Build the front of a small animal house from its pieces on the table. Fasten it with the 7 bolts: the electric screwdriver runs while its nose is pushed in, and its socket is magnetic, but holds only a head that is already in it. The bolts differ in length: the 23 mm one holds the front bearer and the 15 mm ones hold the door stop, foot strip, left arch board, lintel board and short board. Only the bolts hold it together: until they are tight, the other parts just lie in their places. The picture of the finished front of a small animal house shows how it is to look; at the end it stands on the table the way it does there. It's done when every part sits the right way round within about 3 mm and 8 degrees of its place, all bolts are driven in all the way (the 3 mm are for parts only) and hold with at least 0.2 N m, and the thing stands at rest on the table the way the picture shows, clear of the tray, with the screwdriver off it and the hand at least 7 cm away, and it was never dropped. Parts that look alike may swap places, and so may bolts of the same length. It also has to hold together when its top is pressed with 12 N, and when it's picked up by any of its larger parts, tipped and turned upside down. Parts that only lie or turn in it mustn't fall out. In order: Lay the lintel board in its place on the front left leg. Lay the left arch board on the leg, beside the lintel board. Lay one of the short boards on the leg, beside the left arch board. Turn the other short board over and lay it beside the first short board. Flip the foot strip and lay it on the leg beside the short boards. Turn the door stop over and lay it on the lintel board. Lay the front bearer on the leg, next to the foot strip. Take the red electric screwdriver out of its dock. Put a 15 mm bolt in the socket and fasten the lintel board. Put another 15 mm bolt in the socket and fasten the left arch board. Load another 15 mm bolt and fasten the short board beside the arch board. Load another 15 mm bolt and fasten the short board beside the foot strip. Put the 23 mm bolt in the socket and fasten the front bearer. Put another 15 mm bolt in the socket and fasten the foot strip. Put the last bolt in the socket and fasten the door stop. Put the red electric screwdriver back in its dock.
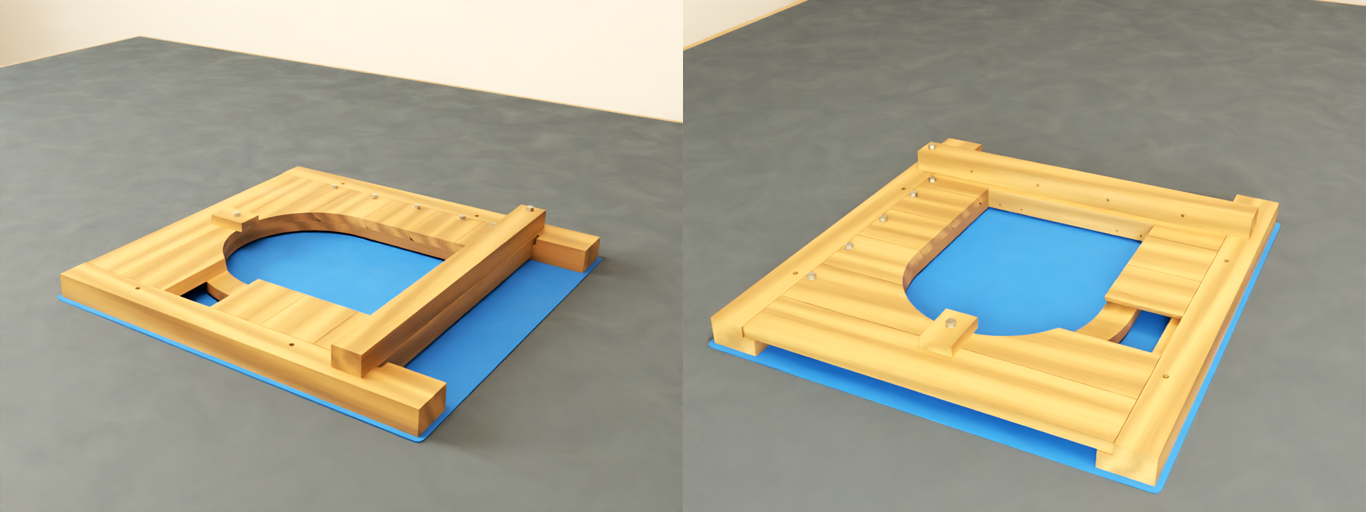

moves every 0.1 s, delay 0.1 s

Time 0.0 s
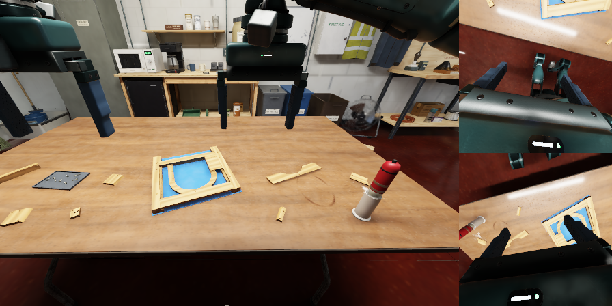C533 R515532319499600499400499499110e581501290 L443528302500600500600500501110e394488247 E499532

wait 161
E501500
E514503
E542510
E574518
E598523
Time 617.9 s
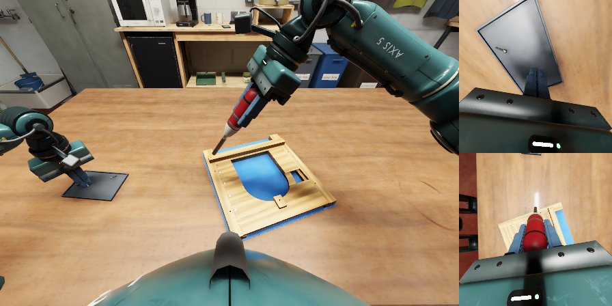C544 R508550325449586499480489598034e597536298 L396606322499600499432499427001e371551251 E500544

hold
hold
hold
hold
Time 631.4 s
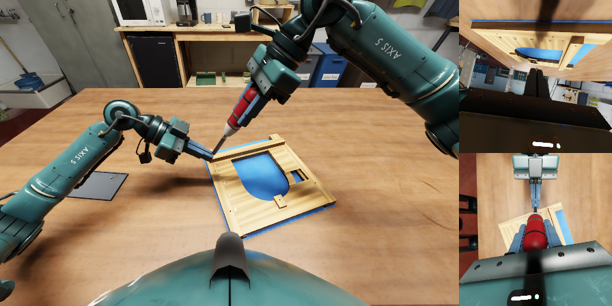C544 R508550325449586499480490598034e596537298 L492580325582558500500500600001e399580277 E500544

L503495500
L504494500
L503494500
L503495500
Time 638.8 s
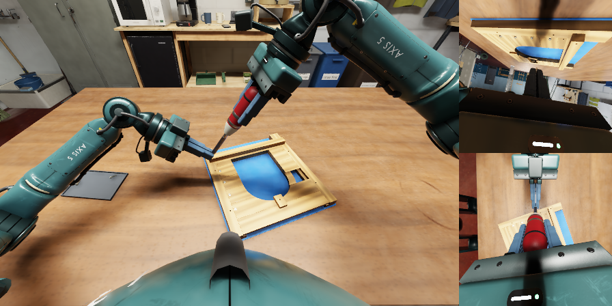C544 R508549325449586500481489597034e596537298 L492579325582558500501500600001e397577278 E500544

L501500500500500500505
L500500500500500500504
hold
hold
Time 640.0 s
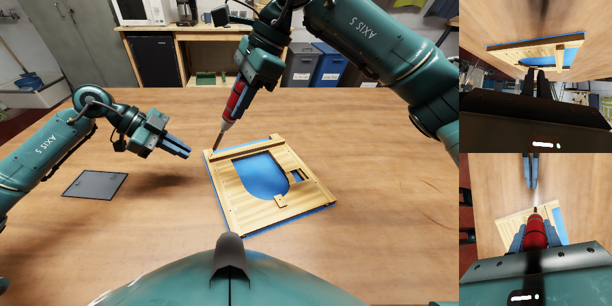C544 R504548330463593499476491597034e587531302 L474578326574568500514486598008e390571274 E500544

R480503515502497487500 L453509500514515513500
R480503514501497487500 L453509500513516514500
R481503514501497487500 L452510500512517514500
R483503514501497488500e460481498 L452510500511517514500
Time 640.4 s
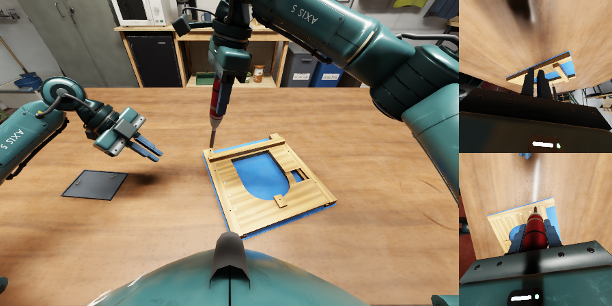C544 R495550337482598499470496595034e570524306 L453582326558581500540472587008e383566269 E500544

R485505512501498489500 L452510500511517514500
R488506509501499492500e471489497 L452509500510518513500
R491507506501499495500 L452508501509519513500
R495505504500499497500 L452508502508519514500
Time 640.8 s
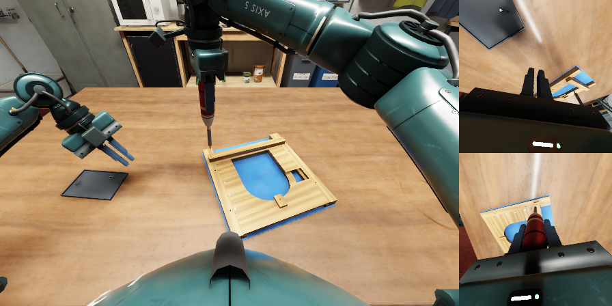C544 R489553341497600499467499594034e554518305 L432586326541591500567470568008e378561263 E500544

R498504502 L452508501506519514500
R500502501 L451509501505520514500
L451509501505520514500
L452509501504520514500
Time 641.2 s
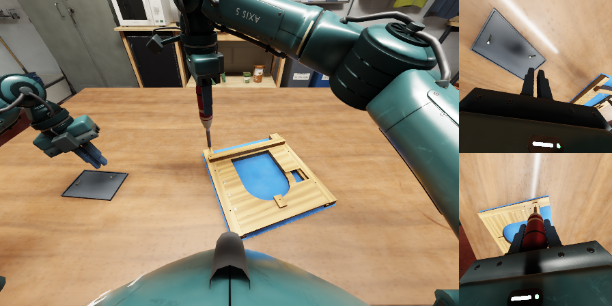C544 R488555342499600499466500594034e551519305 L410590327522598499589481542008e375557259 E500544

R500499499 L455508501503519513500
L462509501502516511500
L472510501501512509500
R500499500 L482510501501508506500
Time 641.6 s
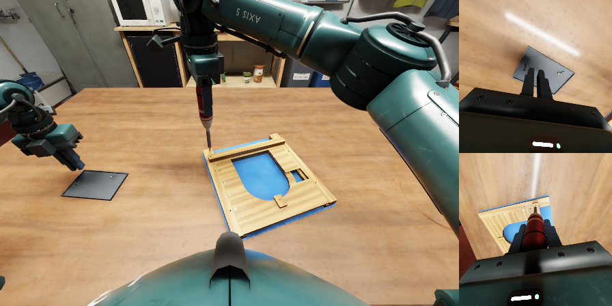C544 R488555342499600499466500594034e551519305 L392594327504600500598496517008e373554256 E500544

L491509500501504503500
L497506499500502501500
L499503500
hold
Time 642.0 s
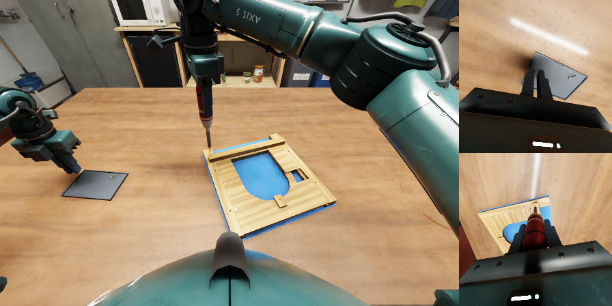C544 R488555342499600499466500594034e551519305 L388597328500600500599500511008e373554255 E500544

hold
hold
hold
hold
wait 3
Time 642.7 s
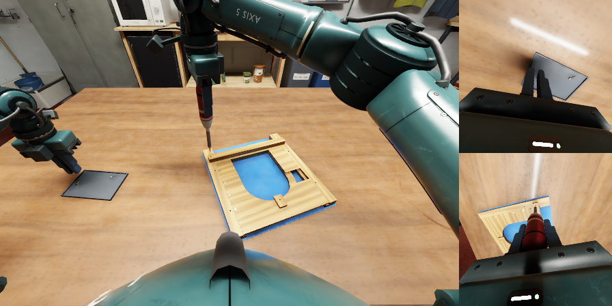C544 R488555342499600499466500594034e551519305 L388597328500600500599500511008e373554255 E500544

hold
hold
hold
hold
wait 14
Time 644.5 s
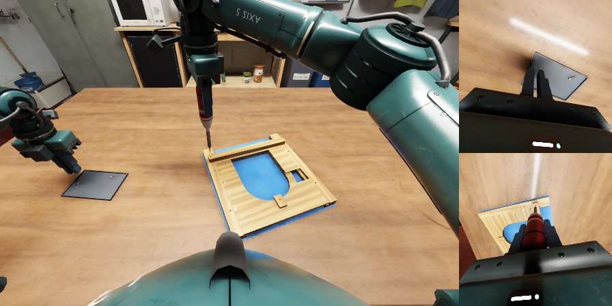C544 R488555342499600499466500594034e551519305 L388597328500600500599500511008e373554255 E500544

hold
hold
hold
hold
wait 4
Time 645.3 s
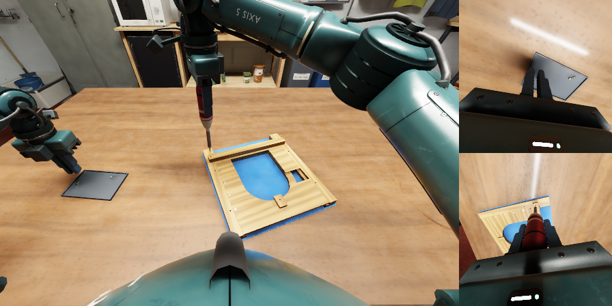C544 R488555342499600499466500594034e551519305 L388597328500600500599500511008e373554255 E500544

hold
hold
hold
hold
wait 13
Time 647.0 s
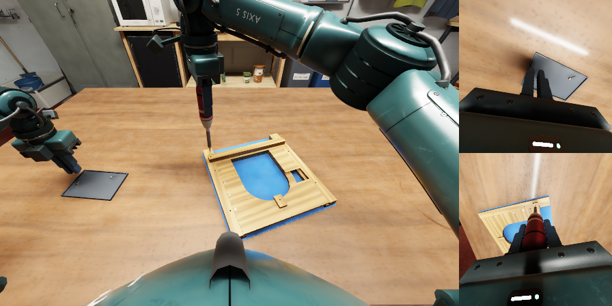C544 R488555342499600499466500594034e551519305 L388597328500600500599500511008e373554255 E500544

hold
R500501500
R500503500
R501505500
R501507500
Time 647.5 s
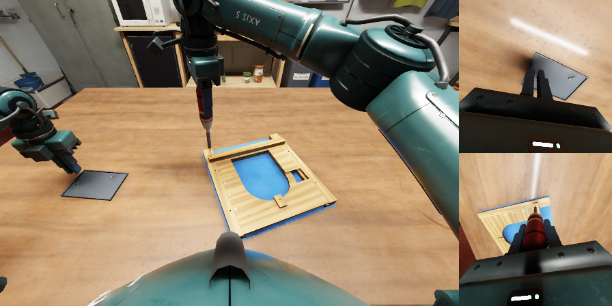C544 R488556342499600499466500594034e551519305 L388597328500600500599500511008e373554255 E500544

R501507500
R500506500
R500504500
R500502500
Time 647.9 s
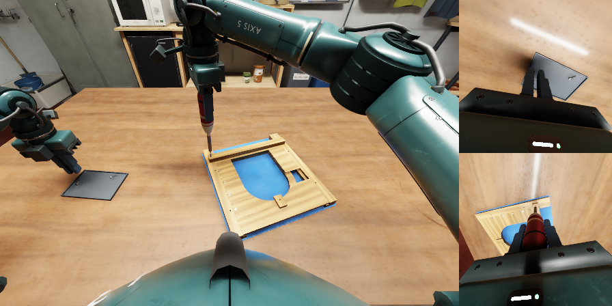C544 R488559342499600499466500594034e552521305 L388597328500600500599500511008e373554255 E500544

R500501500
R500502500
hold
R500500500
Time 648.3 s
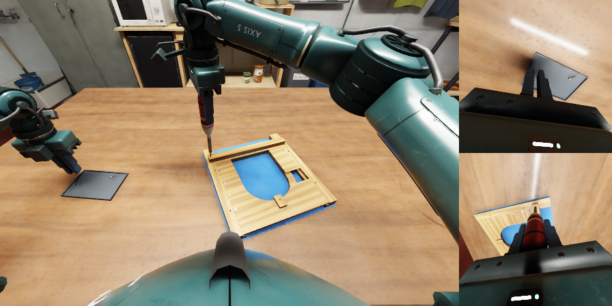C544 R488560342499600499466500594034e552522305 L388597328500600500599500511008e373554255 E500544

hold
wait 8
R500501500
R500504500
R500506500
